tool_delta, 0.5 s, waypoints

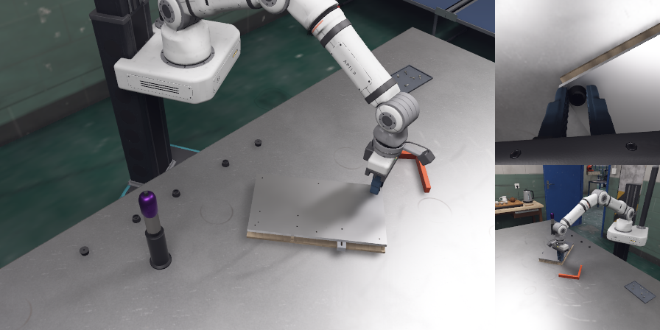R 317 846 779, 1 100 0, -53 0 -85, 18. Base. Camera 1651, 0 71 71, 100 0 0

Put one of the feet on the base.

R500500500500500500514 B500500500
